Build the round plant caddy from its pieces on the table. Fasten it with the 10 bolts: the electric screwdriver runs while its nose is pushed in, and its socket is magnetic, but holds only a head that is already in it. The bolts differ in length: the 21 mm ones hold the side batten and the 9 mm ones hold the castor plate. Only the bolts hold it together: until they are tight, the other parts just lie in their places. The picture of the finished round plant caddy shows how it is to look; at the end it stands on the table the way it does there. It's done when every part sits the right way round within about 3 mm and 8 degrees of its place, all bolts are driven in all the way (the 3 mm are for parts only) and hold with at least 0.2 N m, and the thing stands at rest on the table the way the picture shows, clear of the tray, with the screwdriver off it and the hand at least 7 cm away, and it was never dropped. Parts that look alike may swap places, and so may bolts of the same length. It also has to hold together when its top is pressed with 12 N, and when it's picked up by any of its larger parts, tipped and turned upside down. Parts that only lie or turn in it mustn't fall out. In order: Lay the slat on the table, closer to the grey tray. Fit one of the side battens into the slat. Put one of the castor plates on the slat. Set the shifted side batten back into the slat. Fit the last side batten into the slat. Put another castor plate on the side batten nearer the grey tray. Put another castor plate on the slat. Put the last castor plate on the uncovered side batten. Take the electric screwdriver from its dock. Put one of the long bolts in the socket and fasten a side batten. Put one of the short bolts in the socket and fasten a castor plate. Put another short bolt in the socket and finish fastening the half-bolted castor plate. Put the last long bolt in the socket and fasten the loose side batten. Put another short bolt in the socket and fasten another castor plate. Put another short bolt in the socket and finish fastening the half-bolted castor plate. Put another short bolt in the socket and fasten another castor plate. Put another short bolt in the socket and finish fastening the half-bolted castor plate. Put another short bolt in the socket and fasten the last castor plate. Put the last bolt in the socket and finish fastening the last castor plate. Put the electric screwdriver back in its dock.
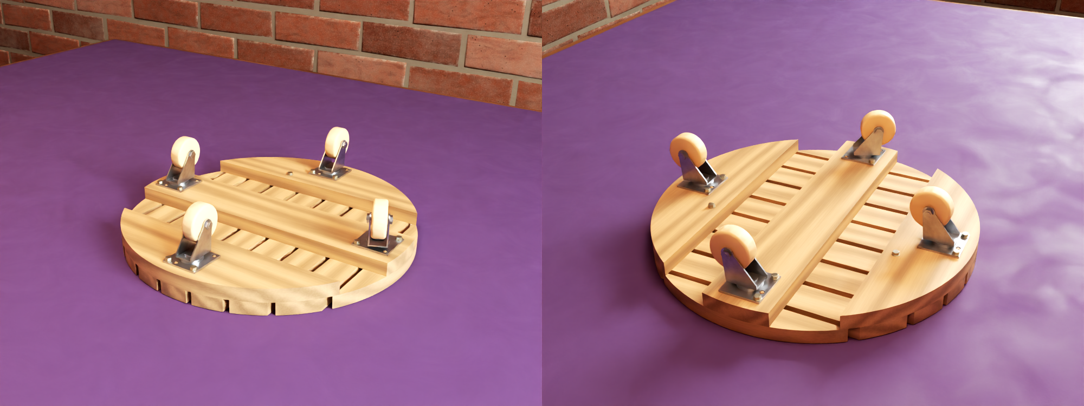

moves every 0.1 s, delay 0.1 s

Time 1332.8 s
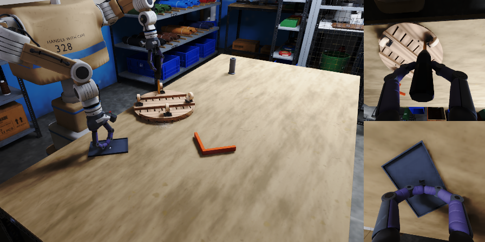C531 R426649452517598494466500406000t500493629i500505630e373546438 L468607563519597482554505584026t500520644i500478646e464520623

hold
hold
hold
hold
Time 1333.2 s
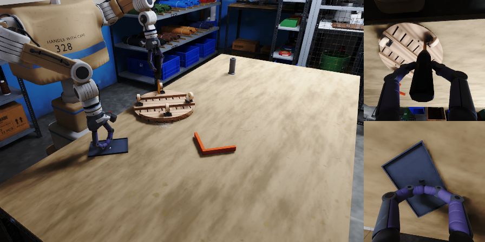C531 R426649452517598494466500406000t500494630i500505630e373546438 L468607563519597482554505584026t500520644i500478646e464520623

hold
hold
hold
hold
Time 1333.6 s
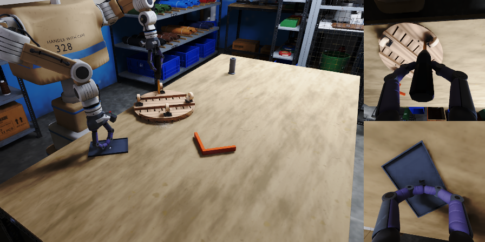C531 R426649452517598494466500406000t500494630i500505630e373546438 L468607563519597482554505584026t500520644i500478646e464520623

hold
hold
hold
hold
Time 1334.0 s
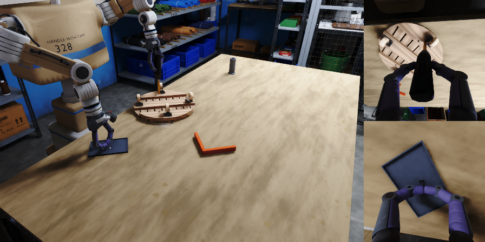C531 R426649452517598494466500406000t500494630i500505630e373546438 L468607563519597482554505584026t500520644i500478646e464520623

hold
hold
hold
hold
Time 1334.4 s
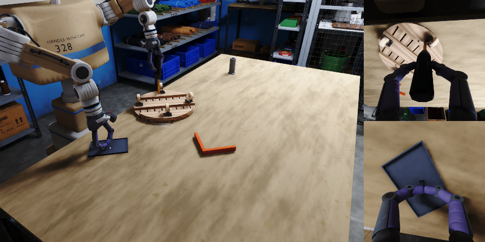C531 R426649452517598494466500406000t500494630i500505630e373546438 L468607563519597482554505584026t500520644i500478646e464520623

hold
hold
hold
hold
